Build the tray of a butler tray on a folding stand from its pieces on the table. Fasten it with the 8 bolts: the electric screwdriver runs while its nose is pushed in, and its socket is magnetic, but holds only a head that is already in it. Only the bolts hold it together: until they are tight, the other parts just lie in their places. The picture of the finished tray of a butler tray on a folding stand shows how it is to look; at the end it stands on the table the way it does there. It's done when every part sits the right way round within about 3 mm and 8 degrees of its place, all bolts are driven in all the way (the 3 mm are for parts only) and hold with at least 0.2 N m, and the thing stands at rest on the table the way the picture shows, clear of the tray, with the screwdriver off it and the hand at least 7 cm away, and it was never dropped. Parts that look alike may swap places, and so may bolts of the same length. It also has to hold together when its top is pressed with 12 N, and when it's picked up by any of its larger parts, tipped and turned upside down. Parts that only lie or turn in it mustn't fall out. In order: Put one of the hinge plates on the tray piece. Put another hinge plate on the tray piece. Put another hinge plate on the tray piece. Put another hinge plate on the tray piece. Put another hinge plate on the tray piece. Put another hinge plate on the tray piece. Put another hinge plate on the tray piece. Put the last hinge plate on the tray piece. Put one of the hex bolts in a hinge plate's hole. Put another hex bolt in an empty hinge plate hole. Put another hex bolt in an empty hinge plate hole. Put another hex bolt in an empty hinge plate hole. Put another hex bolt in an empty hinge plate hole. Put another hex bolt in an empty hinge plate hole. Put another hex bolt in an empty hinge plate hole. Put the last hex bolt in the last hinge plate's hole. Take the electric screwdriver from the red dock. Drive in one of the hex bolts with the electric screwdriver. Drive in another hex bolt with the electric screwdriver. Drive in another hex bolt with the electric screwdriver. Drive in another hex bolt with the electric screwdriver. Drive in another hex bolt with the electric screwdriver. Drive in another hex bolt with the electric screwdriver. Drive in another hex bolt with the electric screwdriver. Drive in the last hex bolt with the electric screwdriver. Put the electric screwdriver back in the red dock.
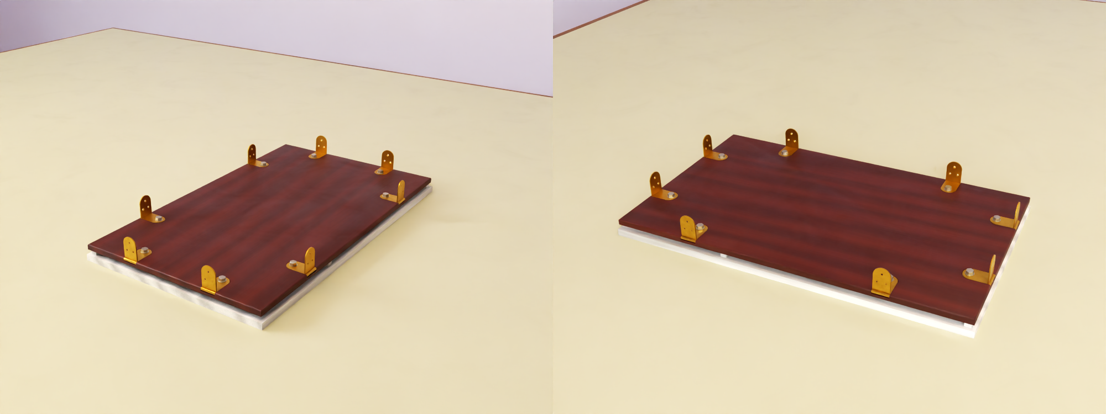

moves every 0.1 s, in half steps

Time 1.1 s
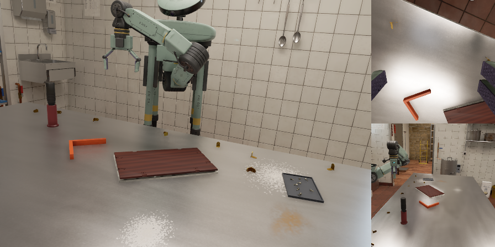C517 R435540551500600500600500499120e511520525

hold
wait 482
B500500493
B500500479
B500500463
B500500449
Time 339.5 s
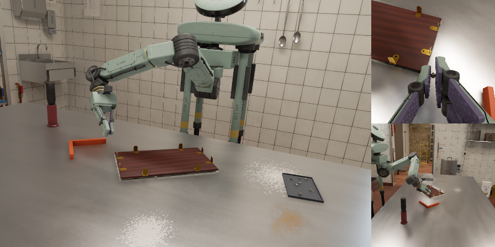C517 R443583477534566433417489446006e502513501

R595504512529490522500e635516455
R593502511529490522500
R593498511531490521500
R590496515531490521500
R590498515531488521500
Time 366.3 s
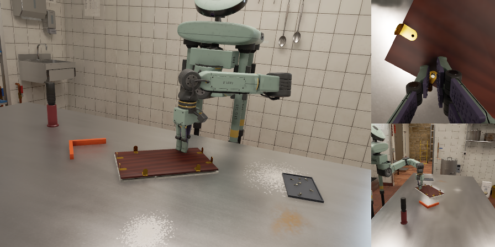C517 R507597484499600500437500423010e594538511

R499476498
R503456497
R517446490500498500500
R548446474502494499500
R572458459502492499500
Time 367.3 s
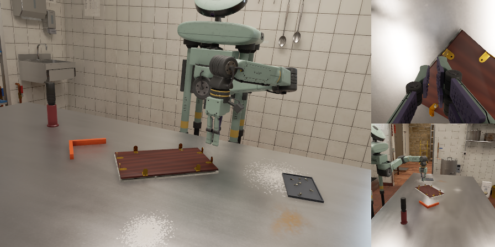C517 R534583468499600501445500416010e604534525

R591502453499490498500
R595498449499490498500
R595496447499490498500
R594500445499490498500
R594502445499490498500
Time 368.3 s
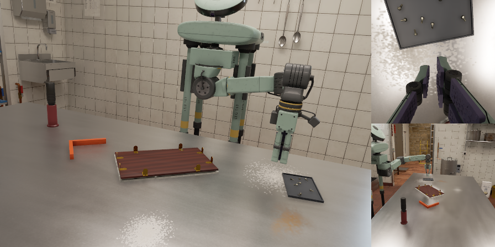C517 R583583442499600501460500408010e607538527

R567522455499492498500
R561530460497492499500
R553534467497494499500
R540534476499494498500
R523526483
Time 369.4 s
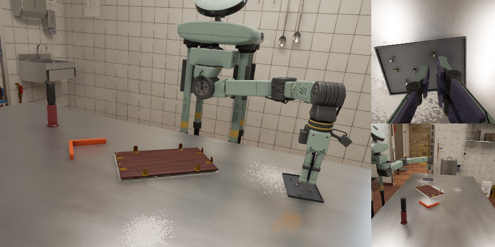C517 R599593432500600500467500406010e603542521

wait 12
R502504499500500500505
R507516497500502500500
R511530495
R510532493500502500497
R506526495
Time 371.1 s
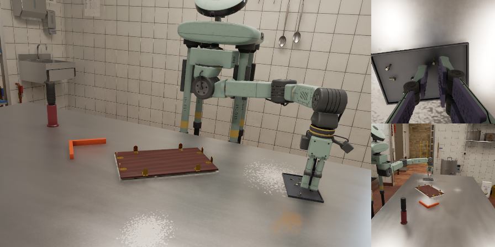C517 R601598431500600501466501406013e603545520

R504516498497502499500
R502510499
R500506500500500500500
hold
hold
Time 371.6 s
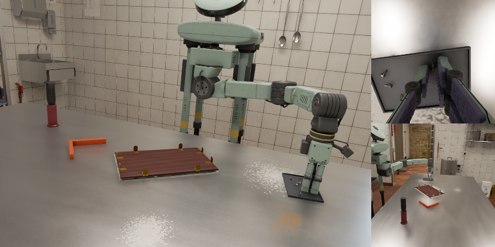C517 R602600430500600500465500406012e603546521

R500502500500500500494
R500502500500500500494
R500502500500500500494
R500500500500500500493
hold
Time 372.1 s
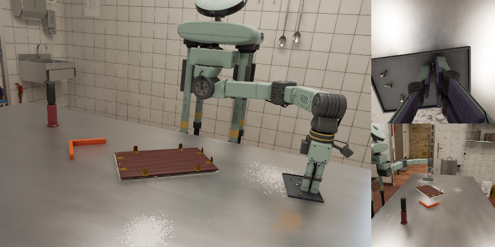C517 R602600430500600500465500406006e603546521

hold
hold
hold
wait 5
R498486501
R496466500e497492499
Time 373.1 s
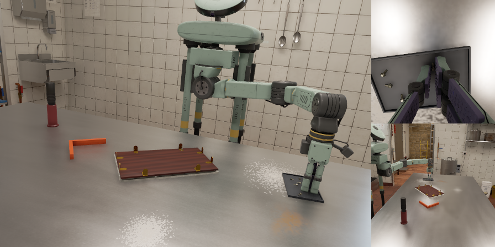C517 R601599430500600500465500406006e603546521

R482452504500504500500
R459448507500506500500
R435454512500508500500
R415464516502510499500
R400480521503512501500
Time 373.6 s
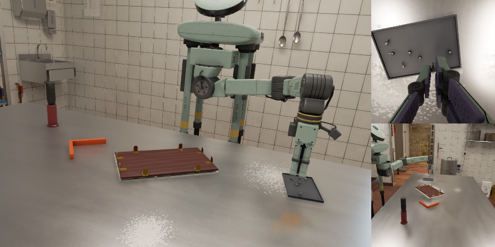C517 R589588433501600499460500408006e603541521

R392490524501512502500
R392496524501512502500
R394498523501512502500
R394500523501512502500
R391500525501512502500
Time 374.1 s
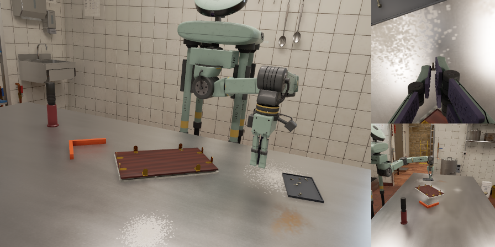C517 R560586439500600500450500413006e601539519

R392496522501512502500
R390496519500512500500
R392498518500510500500
R394504519501510502500e461504461
R396506522501512502500
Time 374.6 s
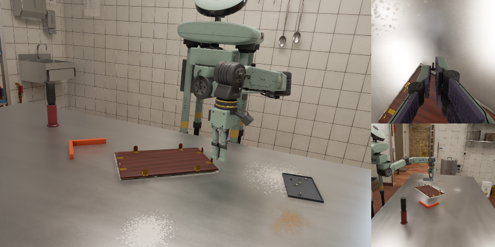C517 R532586444500600500441500419006e592537510

R394508528500512500500
R394502528500512500500
R396498522501512502500
R399496519501512502500
R397498520500512500500
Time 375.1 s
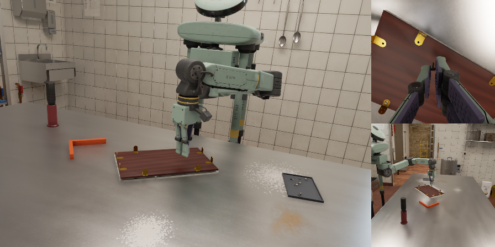C517 R504586451500600500433500426006e579536500

R398500522500510500500
R398500522501510502500e432502465
R398498522499512503500
R395498521498512501500
R400498521500512500500
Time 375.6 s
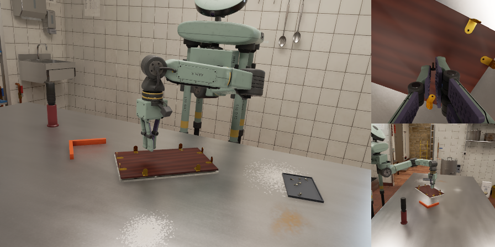C517 R477586456500600500425500433006e559535491

R398498522500512500500
R397500524498512501500
R393502526499512503500
R398502526499510503500
R399502523500510500500e408510495
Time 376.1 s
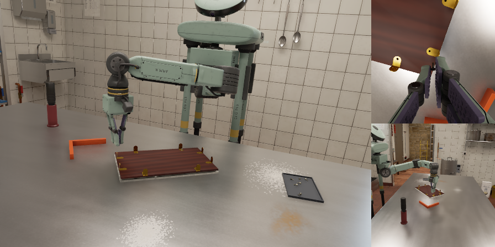C517 R449586463500600500419500442006e536534487

R398500522500512500500
R394500519500512500500
R400504516498512501500
R411512516499510503500
R421520515499508503500
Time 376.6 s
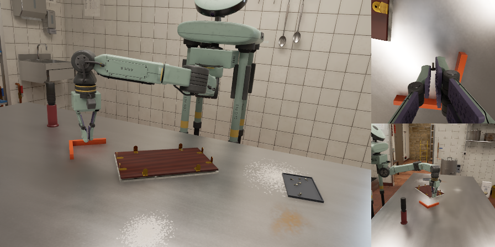C517 R423587468501600501413501450006e510536489

R429522517498508501500
R443522515498508501500
R454522510499506503500
R471516504
hold
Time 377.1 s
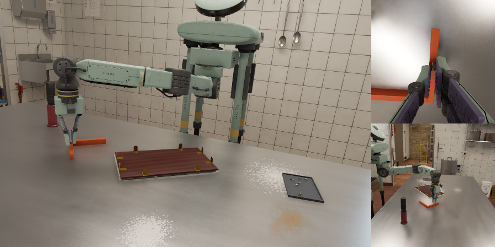C517 R409593471500600500411500455006e496540493

hold
hold
hold
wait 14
R501506497
R503512492499502498500
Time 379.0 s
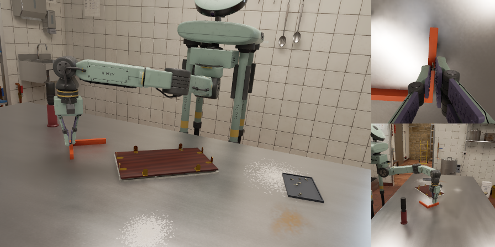C517 R409593471500600500411500455006e496540493

R505516491
R502514495
R500510496
R501506497
R500504500
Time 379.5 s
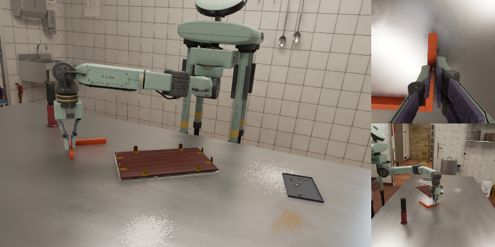C517 R409596469500600500410500456006e496541493

R500502500
hold
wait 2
R500502500501500502514
R500502500500500500504
R500502500500500500505
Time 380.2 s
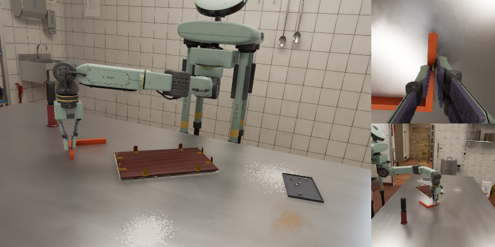C517 R409596469500600500410500456010e496541493

R500498500
R502492499
R502488499491500495500
R499490498481500491500
R497494499473500488500
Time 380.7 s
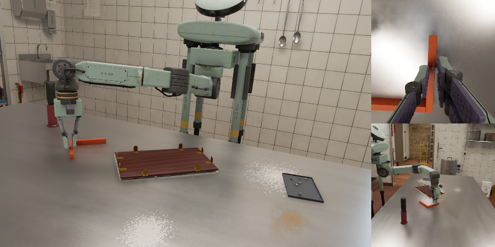C517 R410594469503600493410500456012e495539494

R499496498472500486500
R501498497477500488500
R501500497483500492500
R502500499483500492500
R501500502477500488504
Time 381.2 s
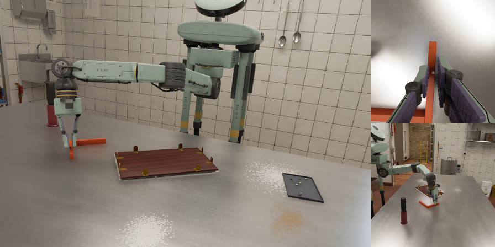C517 R410594469513595472410500456012e492535496

R498498501469500485500
R497498499467500484500
R498502501466500482500
R499502503468500482497
R498502505472500486500
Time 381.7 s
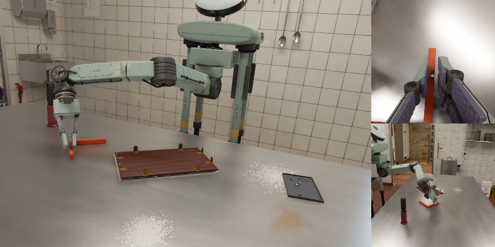C517 R409594469527580446410500456012e483532502

R500500504482500493500
R499502503484500494500
R499504503483500490500
R496506506476500486500
R498506505469500485500
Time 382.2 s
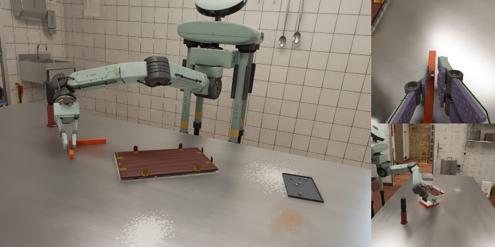C517 R409595470533565432410500456012e477533506

R497506508466500482500
R497506508466500482500
R498504510464500483500
R497504508464500483500
R496504506468500483500
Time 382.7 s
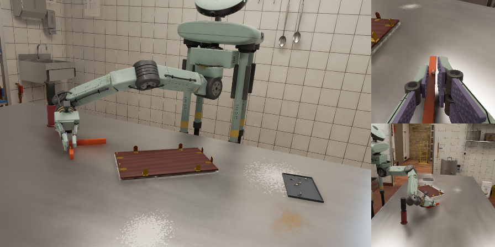C517 R408596472541535416410500456012e467538514

R498506505472500486500
R500504504481500491500
R499502503489502496500
hold
R500500500500500500500
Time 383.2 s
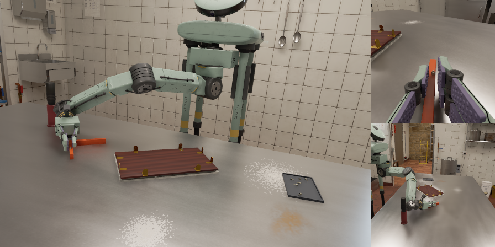C517 R408597472542522412410500457012e462543518

hold
hold
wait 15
R501500497
R502502495500498500500
R503502492500496500500
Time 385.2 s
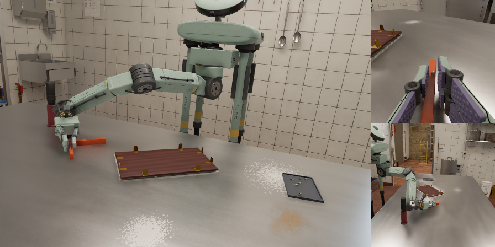C517 R408597472543522413410500456012e462543518

R503502492
hold
hold
R500502500500500500497
hold
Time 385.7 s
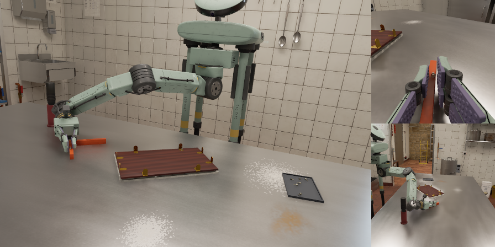C517 R409597471544522413411500455009e462543518

R500502500
R500504500
R500506500502500499491
hold
hold
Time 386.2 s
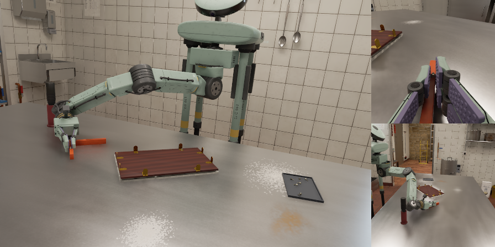C517 R409597471544522413411500455007e462544518

R500506500500500500500
hold
hold
hold
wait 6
R503496501
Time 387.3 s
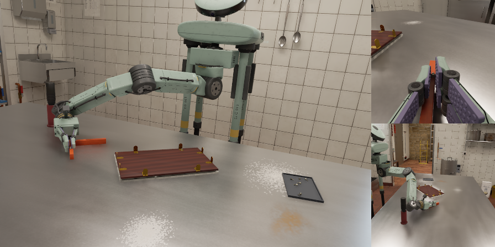C517 R408597471544522413411500455006e462544518

R502478499
R507462501504500500500
R514456502508500499500
R532460503515504495500
R551456506525506493500
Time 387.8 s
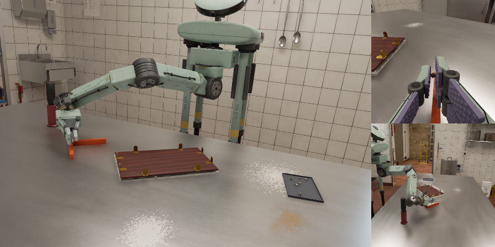C517 R412589471543527414410504456006e467535515

R570458506534506493500
R579468504536506493500
R585482504538508492500
R590494506538510492500
R591502508536510493500
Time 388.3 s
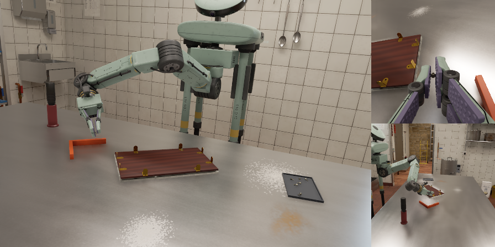C517 R432582473538551422407522469006e491518503

R588508506536512493500
R588508505537514494500
R589504504537516494500e623500467
R589500504538516496500
R591502503536516497500e631522474
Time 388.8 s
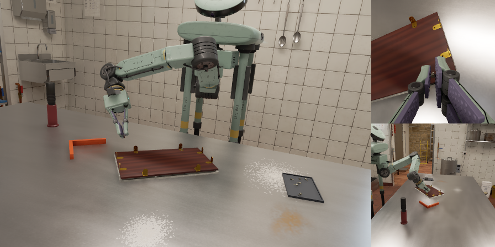C517 R456583475531572438406533492006e522513495

R593500507534518498500e633532480
R598502509534520498500
R597502511532520499500
R589502513533520501500
R586504512533522501500e621532527
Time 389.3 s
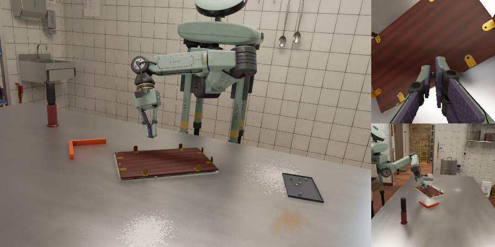C517 R480583477521588457407532519006e556519496

R592504509532522503500
R592504509530522504500
R590502510530524504500e608526555
R587504509529524507500
R584508506527522507500
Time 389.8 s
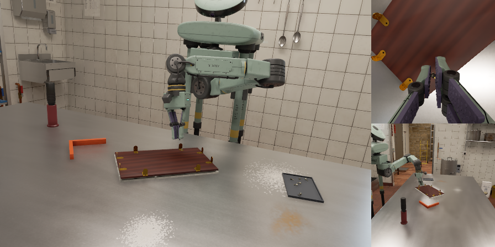C517 R504584480510597479413519546006e587528508

R577516505525520506500
R567522507525520506500
R553524507520518506500
R544524505516514506500
R529518502508510503500
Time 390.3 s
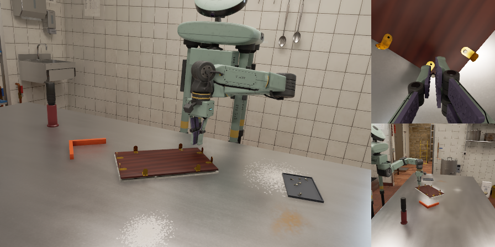C517 R520589482501600497422502562006e602540520

R514508502504504500500
hold
hold
hold
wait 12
R497502499
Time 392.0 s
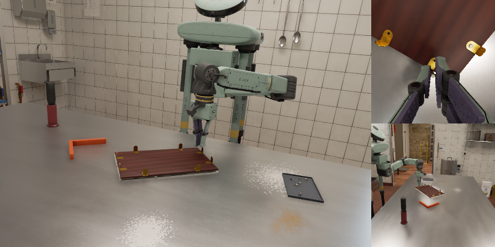C517 R522590482501600499423501564006e603541521

R492506493501500502500
R486512484
R487520486501498502500
R493526494
R498522501
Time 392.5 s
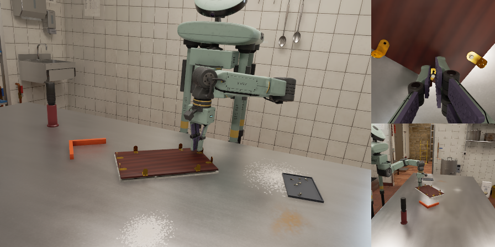C517 R520594480500600500422500563006e601543518

R501514502
R500508500
R500506500
hold
hold
